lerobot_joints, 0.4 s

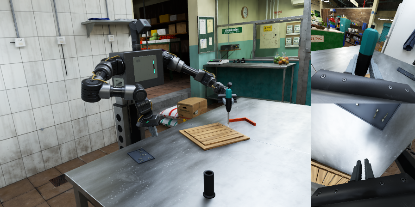R joints 74 51 -92 117 -64 -8 36, 432 -235 76, 2 33 -94, -90 -41 -16, 10. L joints 52 40 -69 83 -1 17 -119, 692 138 217, 58 -82 -1, -82 -58 0, 32. Torso joints 733. Base. Camera 1369 -1083 588, -71 66 -25, 69 72 -7
{"right_j1.pos": 73.8, "right_j2.pos": 50.9, "right_j3.pos": -91.8, "right_j4.pos": 117.4, "right_j5.pos": -64.1, "right_j6.pos": -8.0, "right_j7.pos": 36.1, "right_grip.pos": 9, "left_j1.pos": 51.9, "left_j2.pos": 39.9, "left_j3.pos": -68.5, "left_j4.pos": 83.1, "left_j5.pos": -0.6, "left_j6.pos": 17.0, "left_j7.pos": -119.1, "left_grip.pos": 29, "t1.pos": 733.3, "forward.pos": 0.0, "left.pos": 0.0, "turn_left.pos": 0.0}

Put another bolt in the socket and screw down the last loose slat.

{"right_j1.pos": 79.0, "right_j2.pos": 51.8, "right_j3.pos": -97.6, "right_j4.pos": 117.2, "right_j5.pos": -72.5, "right_j6.pos": -11.5, "right_j7.pos": 63.0, "right_grip.pos": 9, "left_j1.pos": 53.3, "left_j2.pos": 37.9, "left_j3.pos": -68.6, "left_j4.pos": 73.3, "left_j5.pos": -1.3, "left_j6.pos": 24.4, "left_j7.pos": -119.0, "left_grip.pos": 0, "t1.pos": 737.0, "forward.pos": 0.0, "left.pos": 0.0, "turn_left.pos": 0.0}
